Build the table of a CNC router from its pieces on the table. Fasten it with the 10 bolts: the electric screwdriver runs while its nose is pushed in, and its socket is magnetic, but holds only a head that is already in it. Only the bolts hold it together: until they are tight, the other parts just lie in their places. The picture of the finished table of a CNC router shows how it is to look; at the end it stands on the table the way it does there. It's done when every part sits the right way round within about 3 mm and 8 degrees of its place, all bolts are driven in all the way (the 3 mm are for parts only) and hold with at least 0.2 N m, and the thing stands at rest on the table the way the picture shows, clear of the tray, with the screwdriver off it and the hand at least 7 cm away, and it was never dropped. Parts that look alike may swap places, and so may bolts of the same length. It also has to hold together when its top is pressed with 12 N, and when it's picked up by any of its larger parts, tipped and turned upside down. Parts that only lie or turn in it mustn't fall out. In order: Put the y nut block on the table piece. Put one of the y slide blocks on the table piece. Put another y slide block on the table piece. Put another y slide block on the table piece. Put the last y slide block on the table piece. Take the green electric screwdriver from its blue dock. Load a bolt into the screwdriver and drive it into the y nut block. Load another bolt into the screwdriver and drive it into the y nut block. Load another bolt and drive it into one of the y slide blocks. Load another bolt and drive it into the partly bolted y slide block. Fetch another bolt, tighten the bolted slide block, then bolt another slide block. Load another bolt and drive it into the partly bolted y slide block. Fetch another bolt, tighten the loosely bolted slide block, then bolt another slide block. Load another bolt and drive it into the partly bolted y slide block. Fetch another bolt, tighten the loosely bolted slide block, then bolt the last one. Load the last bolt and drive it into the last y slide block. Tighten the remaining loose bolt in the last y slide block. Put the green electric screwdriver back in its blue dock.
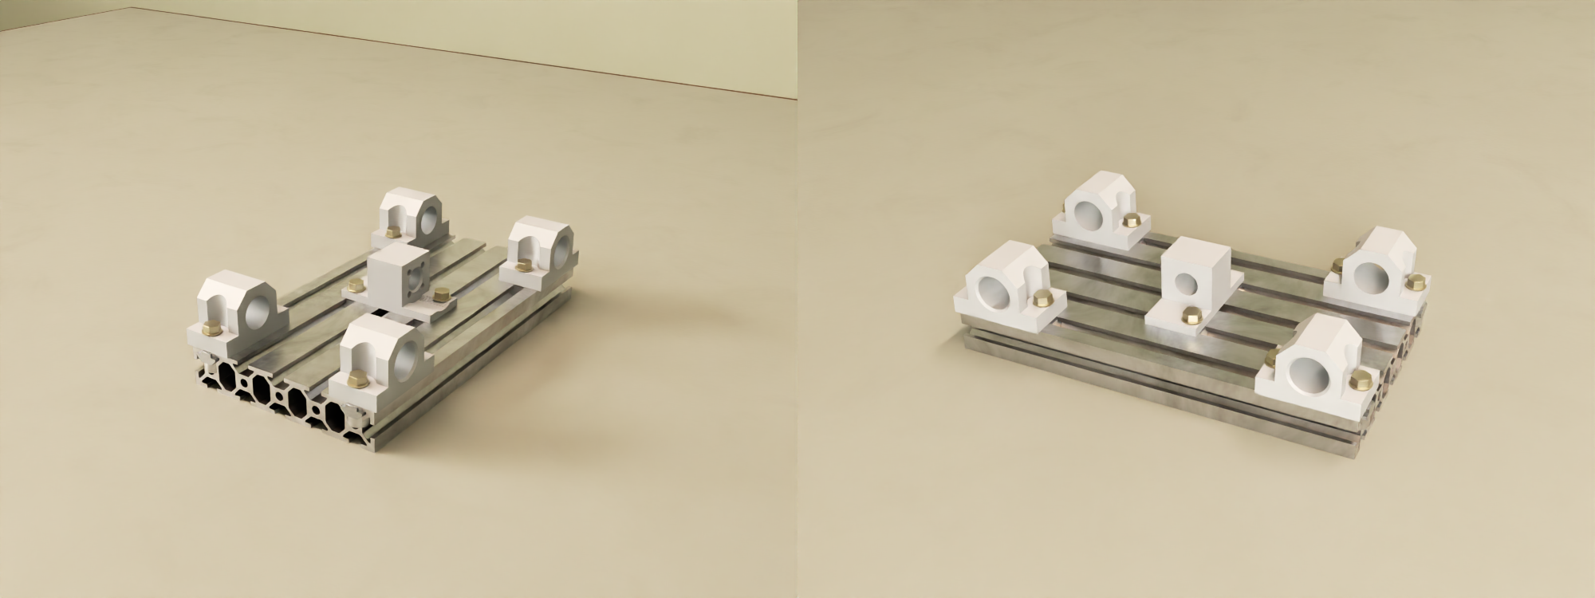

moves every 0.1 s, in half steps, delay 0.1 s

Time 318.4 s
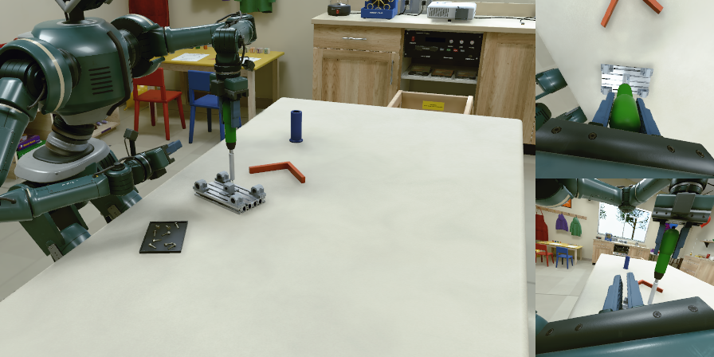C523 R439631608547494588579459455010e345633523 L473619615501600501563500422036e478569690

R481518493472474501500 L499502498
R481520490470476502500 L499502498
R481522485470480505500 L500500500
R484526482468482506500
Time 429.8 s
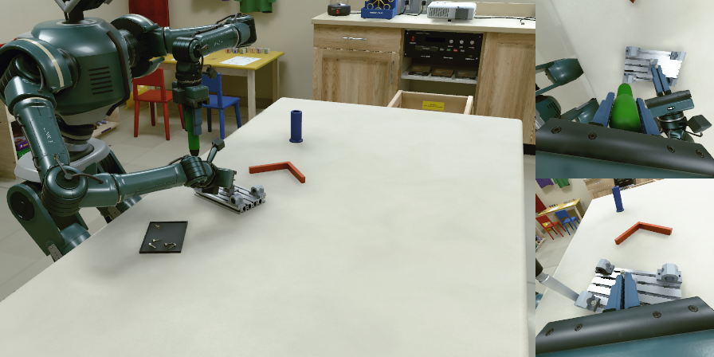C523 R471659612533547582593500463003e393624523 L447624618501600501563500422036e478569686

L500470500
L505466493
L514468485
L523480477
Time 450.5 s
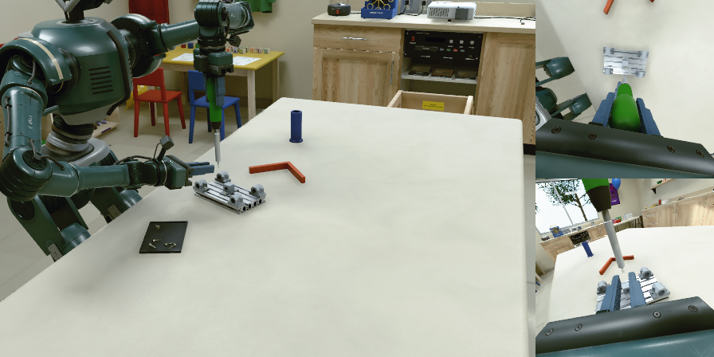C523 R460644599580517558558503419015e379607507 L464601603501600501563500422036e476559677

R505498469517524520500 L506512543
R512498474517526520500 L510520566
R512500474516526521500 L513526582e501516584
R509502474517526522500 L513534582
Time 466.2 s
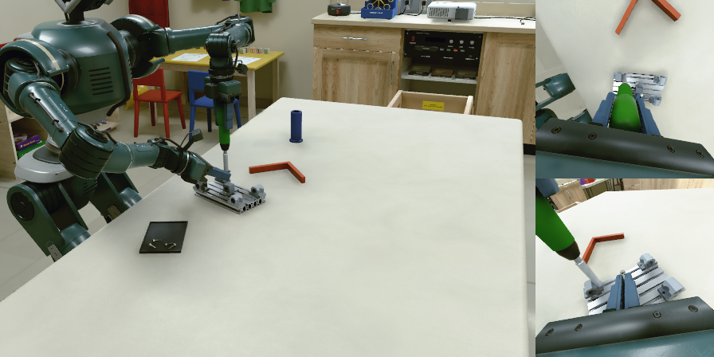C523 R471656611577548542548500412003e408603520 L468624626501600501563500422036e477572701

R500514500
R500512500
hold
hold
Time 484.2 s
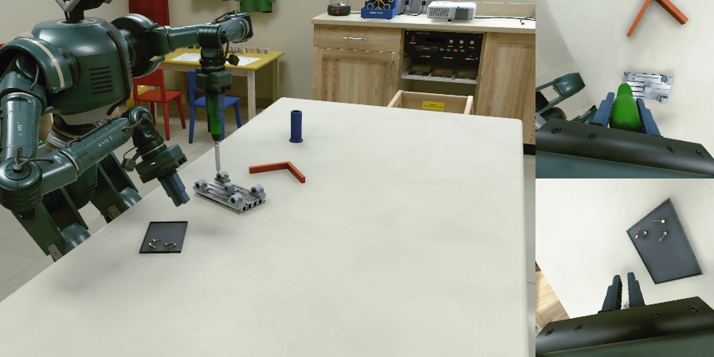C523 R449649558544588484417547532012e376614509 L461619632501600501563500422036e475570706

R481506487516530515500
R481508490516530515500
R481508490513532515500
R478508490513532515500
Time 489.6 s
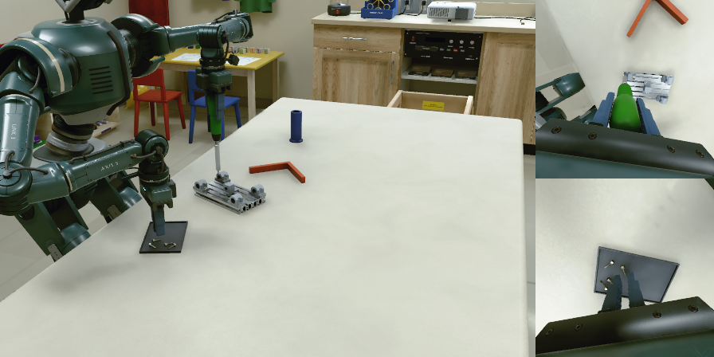C523 R435665551501600501456500590012e371617510 L461619632501600501563500422036e475570706

R502512499 L500500500
R502518499 L500502500
R500518500 L500504500
R500516500 L500504500
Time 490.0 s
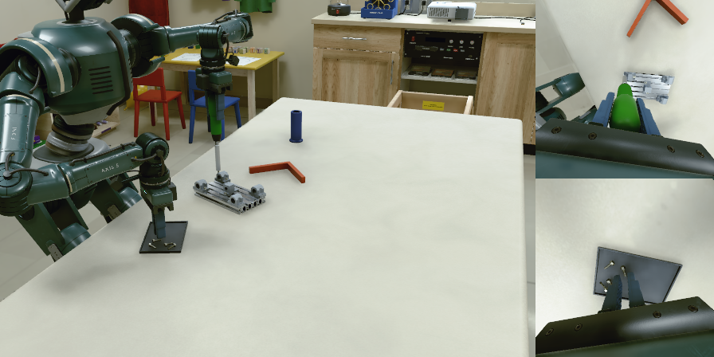C523 R435668551501600501456500590012e371617510 L461619632501600501563500422036e475570706

R500514500 L500504500
R500510500 L500502500
L500502500
hold
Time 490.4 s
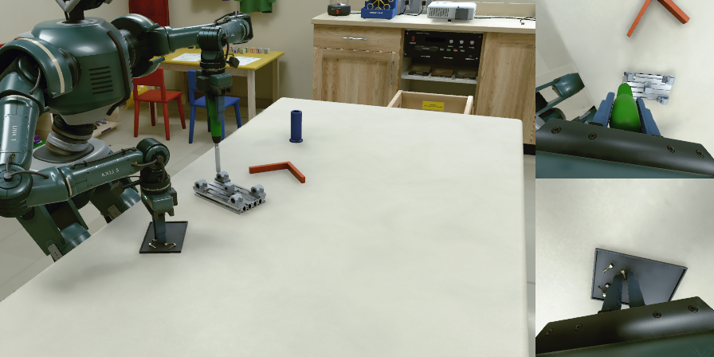C523 R435671551501600501456500590012e370618511 L461621632501600501563500422036e475570706

hold
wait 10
R500500500500500500488 L499500498
L499502498
L499502498
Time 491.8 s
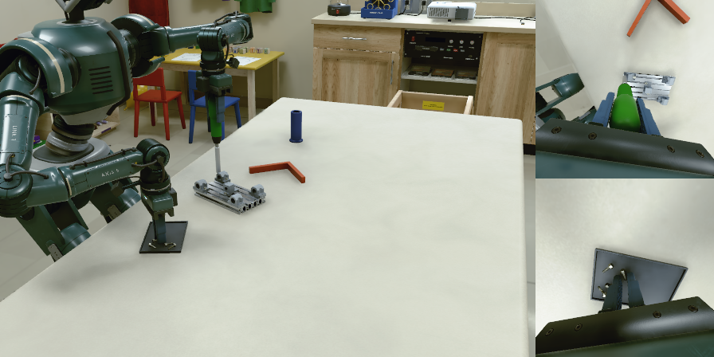C523 R435671551501600501456500590007e370618511 L461621632501600501563500422036e475571706

L500502500
L500502500
L500502500
L500502500
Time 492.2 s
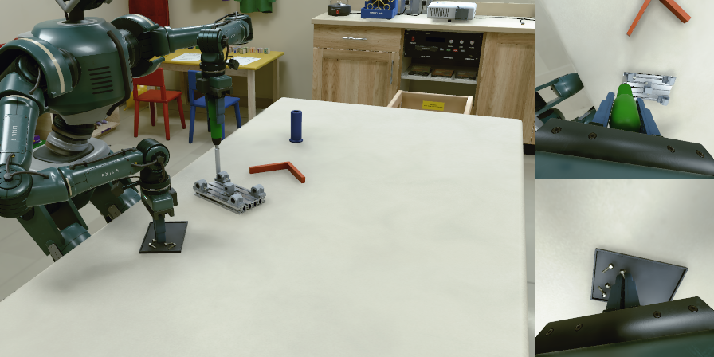C523 R435671551501600501456500590003e370618511 L461622632501600501563500422036e475571706

L500504500
hold
L498500501
hold
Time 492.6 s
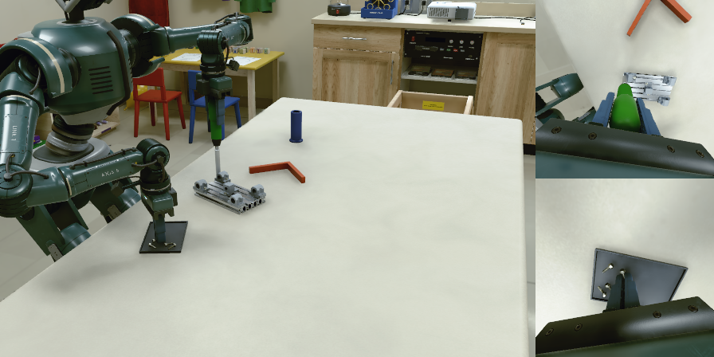C523 R435671551501600501456500590003e370618511 L461623632501600501563500422036e475571706

hold
hold
hold
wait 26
R500492500 L500502500
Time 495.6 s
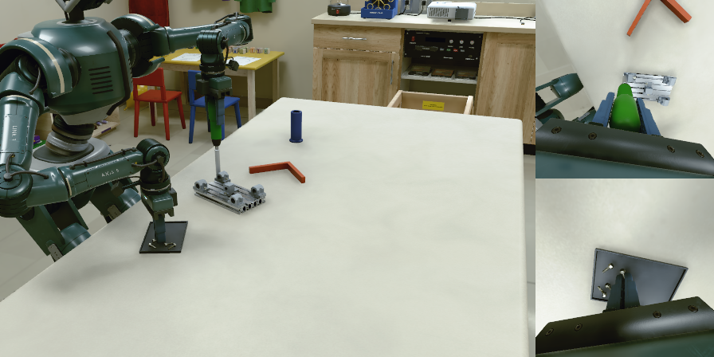C523 R435671551501600501456500590003e370618511 L461623632501600500563500422036e475571706

R500472500 L500504500
R501450504501504502500 L500506500
R504438510504510505500 L500508500
R509446519508518509500e531490499 L498508501
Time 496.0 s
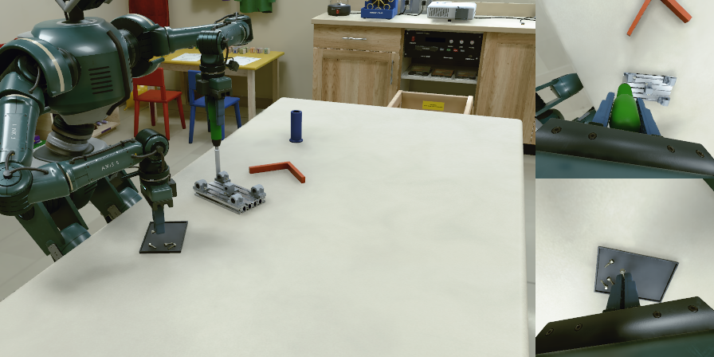C523 R435663552500600501458499591003e371617510 L461623632501600501563500422036e475572706

R514470525512526514500e538488501 L498508501
R515490529513532515500
R516496531515532514500e532498506
R516496531515532514500e528492502
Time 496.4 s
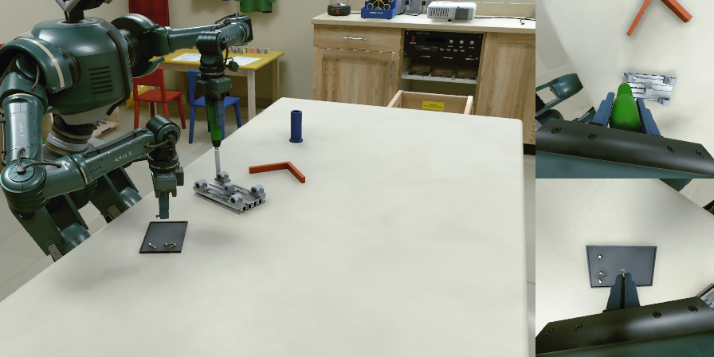C523 R438657557492599511477488597003e379615511 L461623632501600500563500422036e475572706

R516496528516532515500
R516496531516532515500 L500506500
R516494531515532514500
R516494531513534515500 L500508500
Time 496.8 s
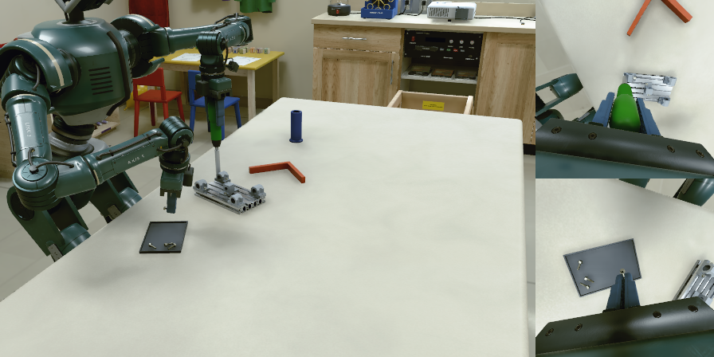C523 R441657564485596525503476597003e384616513 L461623632501600501563500422036e475572706

R519494531514534517500
R518496532516532515500
R518496532515532514500
R518494532515532514500 L498506501
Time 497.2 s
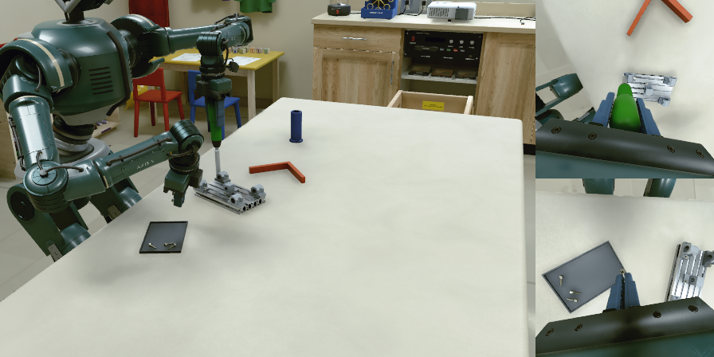C523 R444656570481590539530467590003e388619516 L461624632501600501563500422036e475572706

R519494531513532515500
R519494531513532515500
R519494531516532515500 L500508500
R519494531516532515500
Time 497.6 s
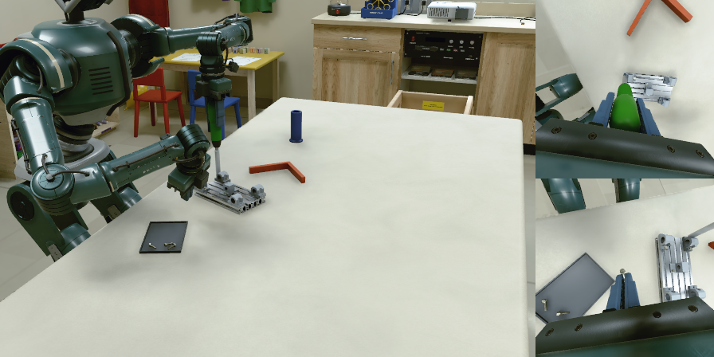C523 R448654577482584552554464576003e390622519 L461624632501600500563500422036e475572706

R521494530515532514500
R522494531515532514500
R522494531513532515500
R522494528513534515500
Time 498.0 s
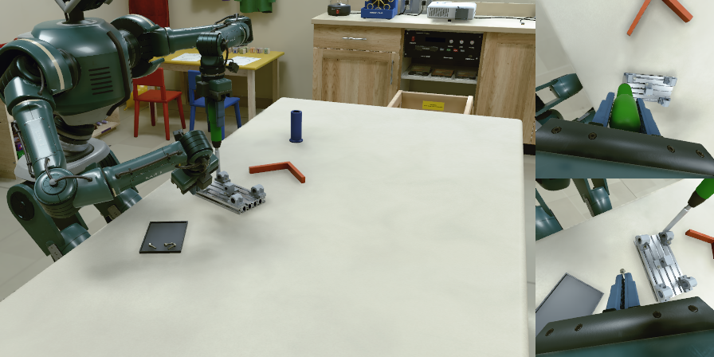C523 R452653584487575565574464556003e390625522 L461624632501600501563500422036e475572706

R522494528515534514500
R521494530516532515500e493522519 L500506500
R523492530516532515500 L500508500
R522494528513532515500
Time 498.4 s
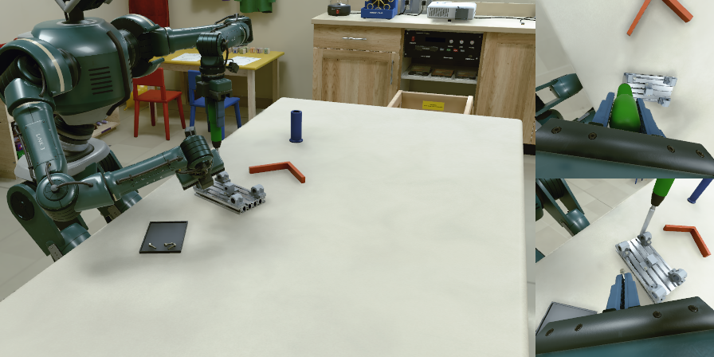C523 R456652590496567574589469532003e389629525 L461624632501600501563500422036e475572706

R522496528513532515500
R522496528515532514500
R524494527515532514500
R524494527516534515500
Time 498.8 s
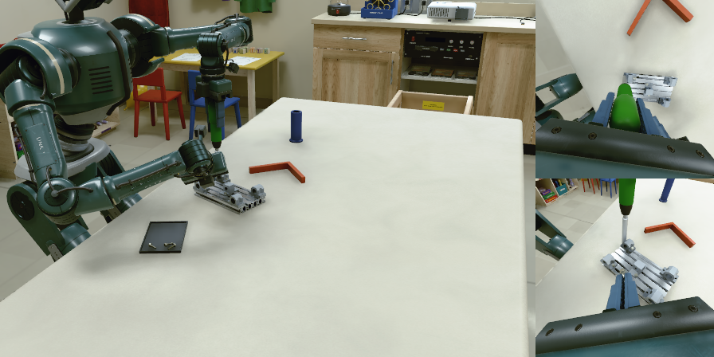C523 R461651597508559580597478507003e388633528 L461624632501600501563500422036e475572706

R524494527514534517500
R522496526513532515500 L498508501
R522496526515532514500
R524502527515530514500
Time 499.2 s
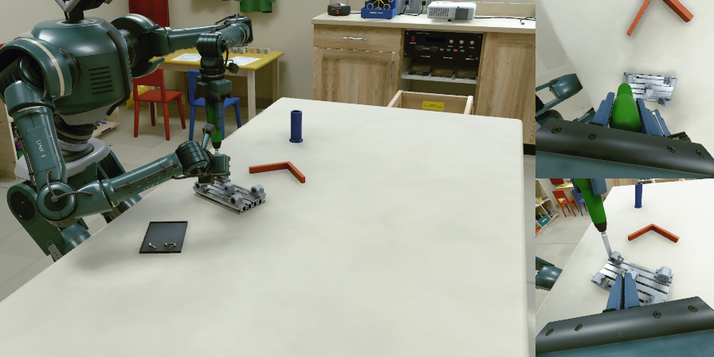C523 R466649603522552583598490481003e386636532 L461625632501600500563500422036e475573706

R523514530511526512500
R520530533508520509500
R515540529
R510540521 L500508500
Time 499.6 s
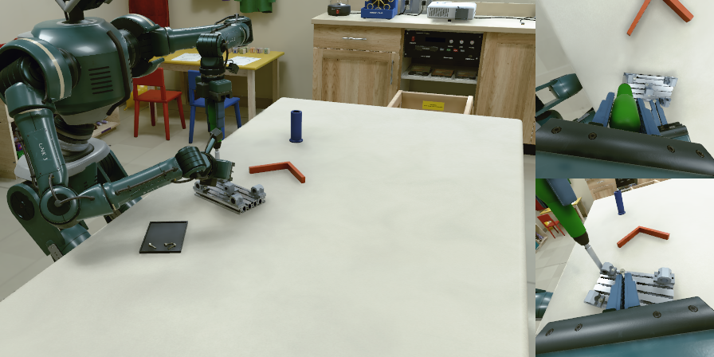C523 R470652609531548582593500464003e384640537 L461625632501600500563500422036e475573706

R505530509
R501520504
R500512500
R500510500
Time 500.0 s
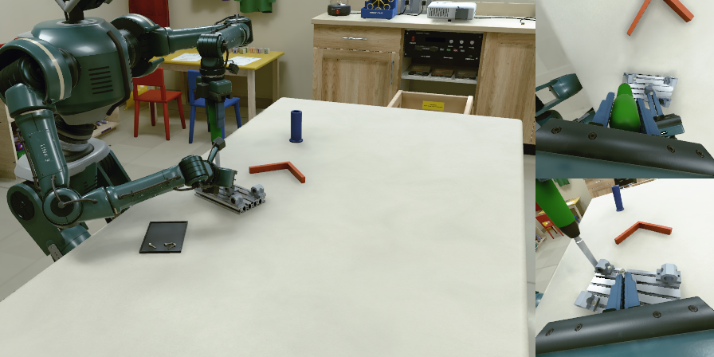C523 R471659612532547582593500464003e384642540 L461625632501600501563500422036e475573706

hold
hold
hold
hold
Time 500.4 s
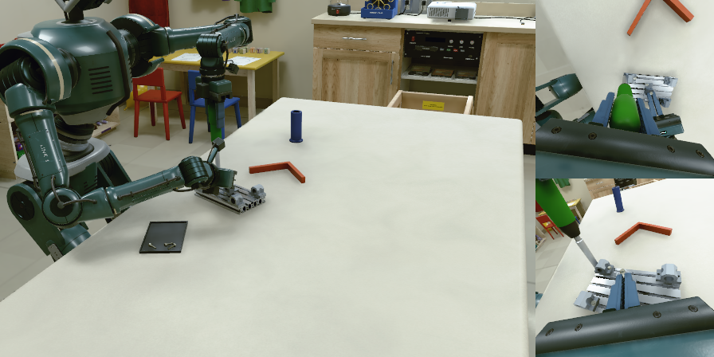C523 R471659612532547582593500464003e384642540 L461625632501600500563500422036e475573706

hold
hold
hold
L500502500
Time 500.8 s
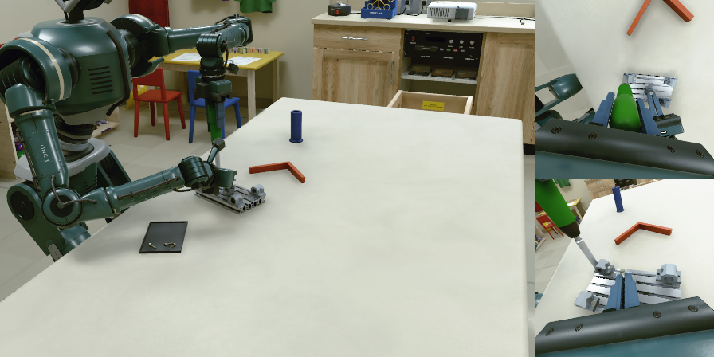C523 R471659612532547582593500464003e384643540 L461625632501600500563500422036e475573706

L500494500
L500484500
L500478500
L502468499
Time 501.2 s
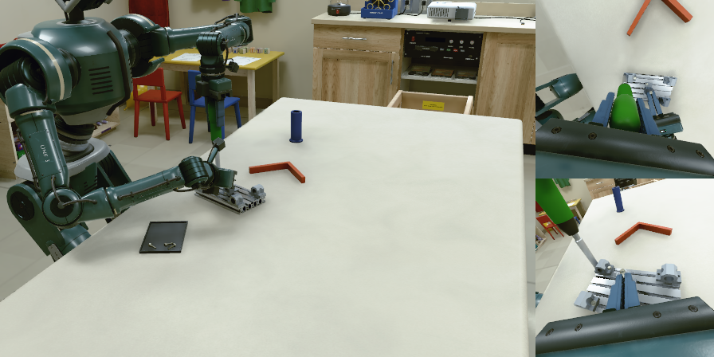C523 R471659612532547582593500464003e384643540 L461624632501600501563500422036e475572706

L509466492e499478493
L517470483
L526484475
L529498472
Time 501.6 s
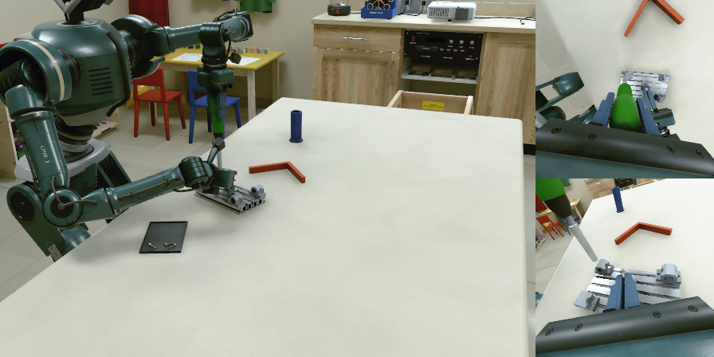C523 R471659612532547582593500464003e384643540 L463617630501600501563500422036e475569705

L520512480
L509516489
hold
hold
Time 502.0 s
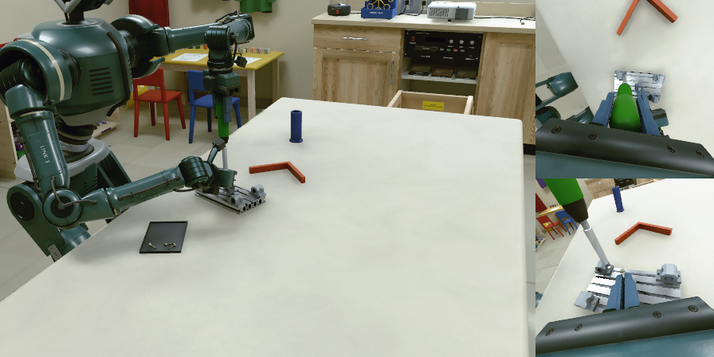C523 R471659612532547582593500464003e384643540 L467619626501600501563500422036e476570701

hold
hold
hold
hold
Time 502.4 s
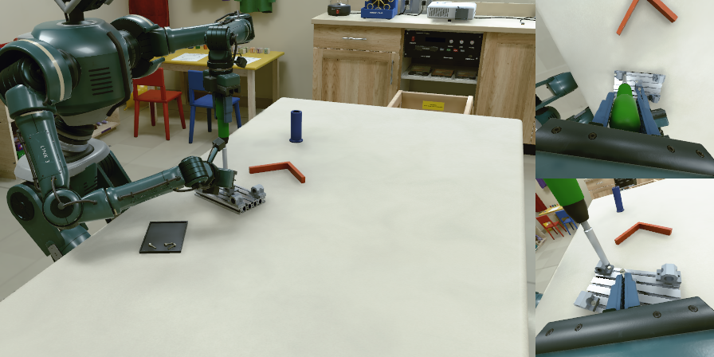C523 R471659612532547582593500464003e384643540 L467619626501600501563500422036e476570701

hold
hold
hold
hold
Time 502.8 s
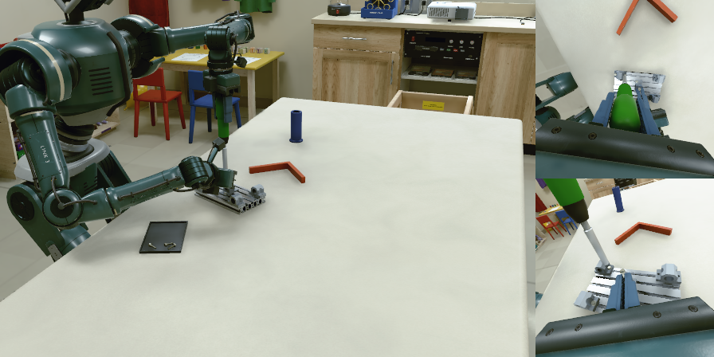C523 R471659612532547582593500464003e384643540 L467619626501600501563500422036e476570701

hold
hold
hold
hold
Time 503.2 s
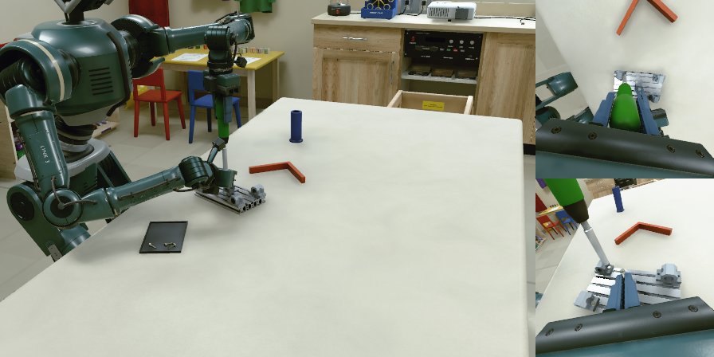C523 R471659612532547582593500464003e384643540 L467619626501600501563500422036e476570701

hold
hold
hold
hold
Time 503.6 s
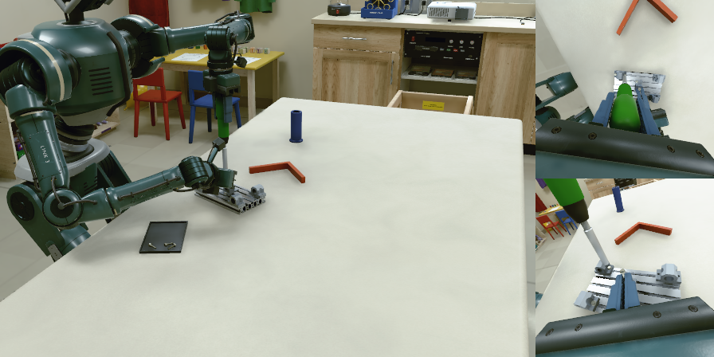C523 R471659612532547582593500464003e384643540 L467619626501600501563500422036e476570701

hold
hold
L500500500
L503506500
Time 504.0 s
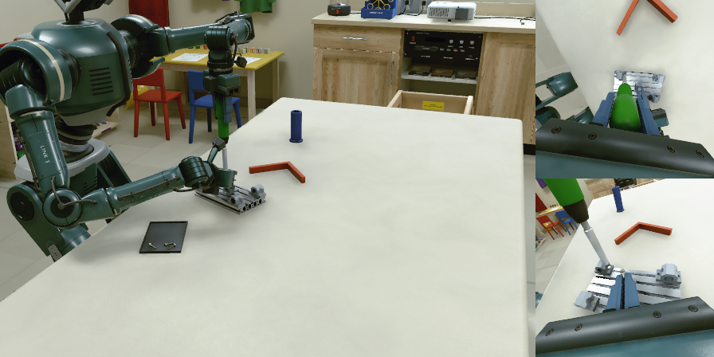C523 R471659612532547582593500464003e384643540 L467619626501600501563500422036e476570701

L503512500
L501514502
L501512502
L501510502
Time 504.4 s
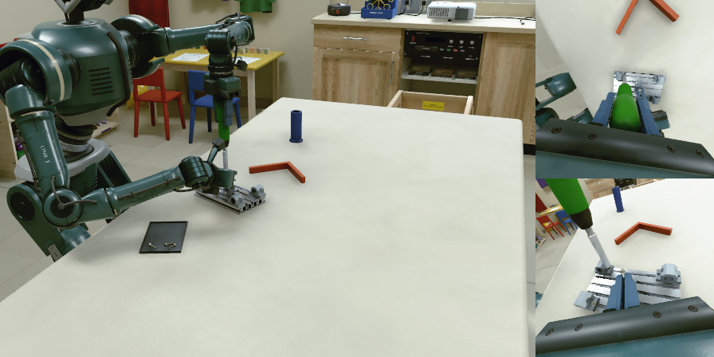C523 R471659612532547582593500464003e384643540 L467622626501600500563500422036e476571701

L500508500
hold
hold
hold
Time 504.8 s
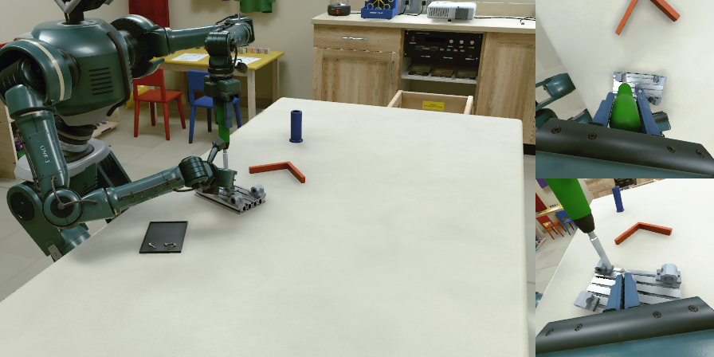C523 R471659612532547582593500464003e384643540 L467623627501600500563500422036e477572701

hold
hold
hold
hold
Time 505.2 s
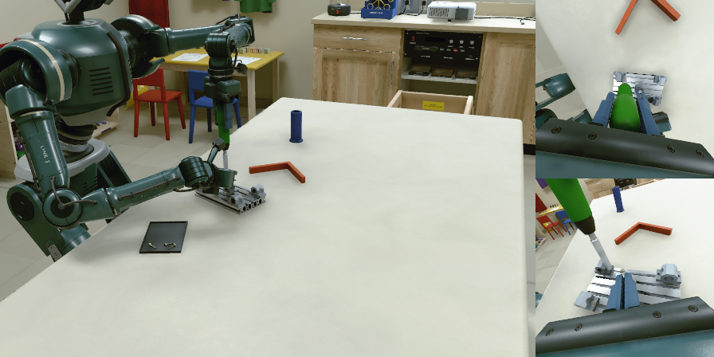C523 R471659612532547582593500464003e384643540 L467624627501600500563500422036e477572701

hold
hold
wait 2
L500498500
L500502500
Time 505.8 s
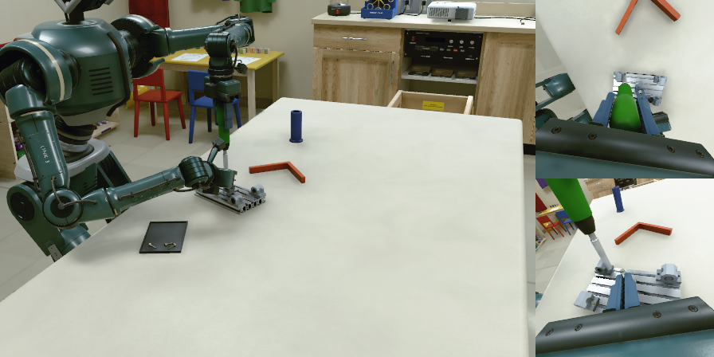C523 R471659612532547582593500464003e384643540 L467624627501600500563500422036e477572701

L500504500
L500508500
L500510500
hold
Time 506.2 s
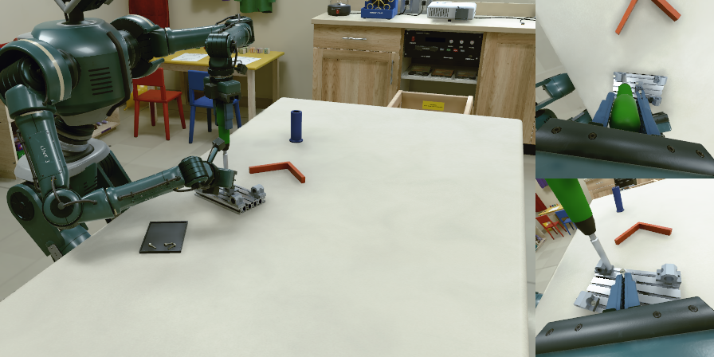C523 R471659612532547582593500464003e384643540 L467624626501600501563500422036e477572701

L498508501
hold
hold
L500508500
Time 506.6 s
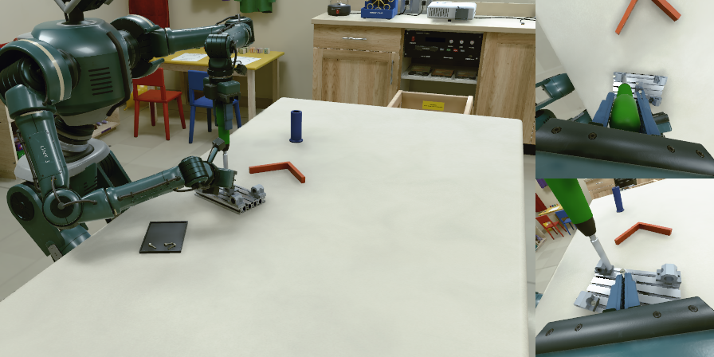C523 R471659612532547582593500464003e384643540 L467624627501600500563499422036e477572701

hold
hold
hold
L500508500
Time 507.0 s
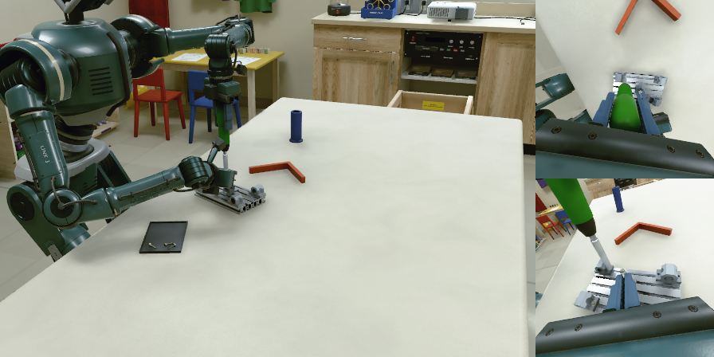C523 R471659612532547582593500464003e384643540 L467624626501600501563500422036e477572701

hold
hold
hold
L500508500
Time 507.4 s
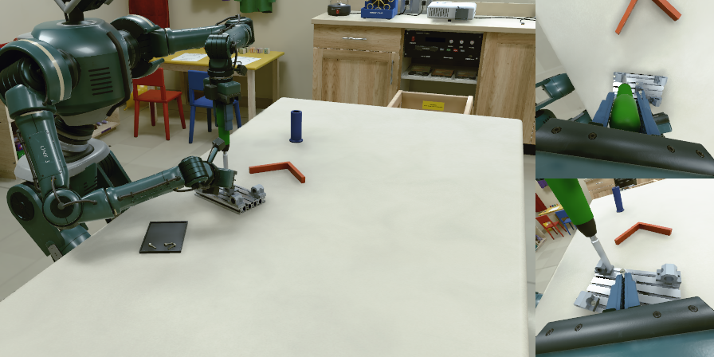C523 R471659612532547582593500464003e384643540 L467625626501600501563500422036e477573701

hold
hold
hold
L498508501
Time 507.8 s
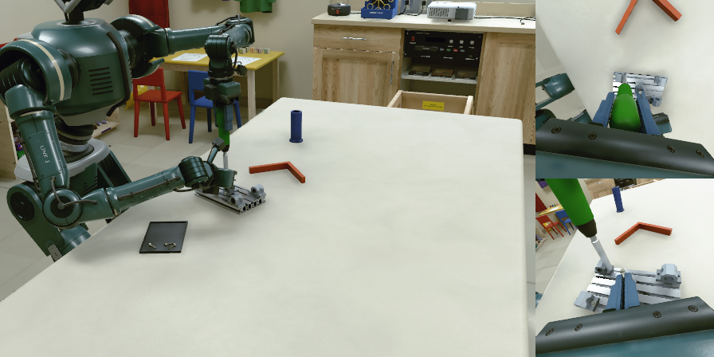C523 R471659612532547582593500464003e384643540 L467625626501600501563500422036e477573701

hold
L500508500
hold
hold
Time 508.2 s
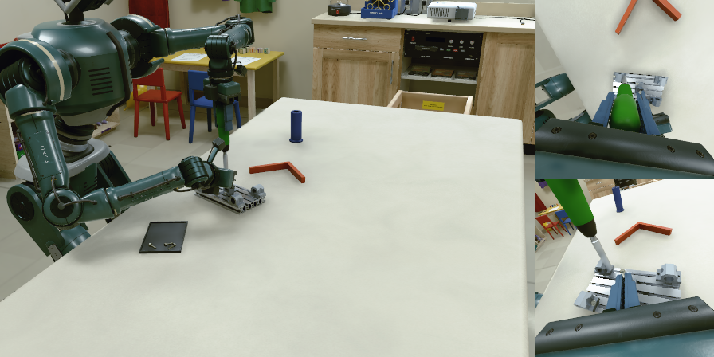C523 R471659612532547582593500464003e384643540 L467625626501600501563500422036e477573701

hold
hold
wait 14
L500500500
L500490500
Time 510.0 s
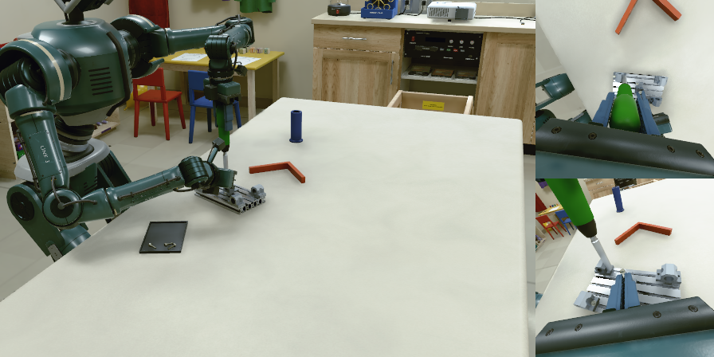C523 R471659612532547582593500464003e384643540 L467625626501600501563500422036e477573701

L500484500
L498476501
L498466501e497478500
L500456500
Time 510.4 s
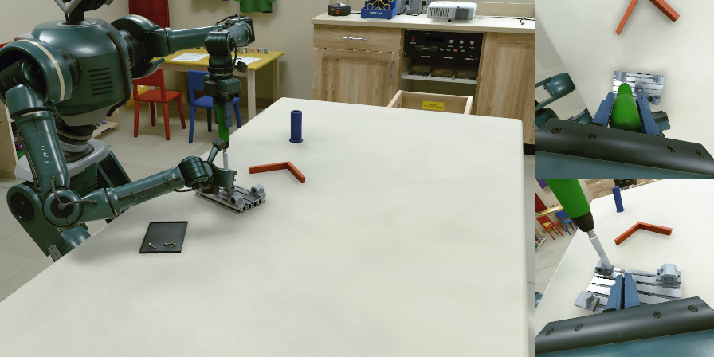C523 R471659612532547582593500464003e384643540 L467622626501600500563500422036e477571701

R499494498 L501438492
R497472497500502500500 L499420480
R492464491509508495500 L496426456
R484476479518516490500 L492444427501500502500
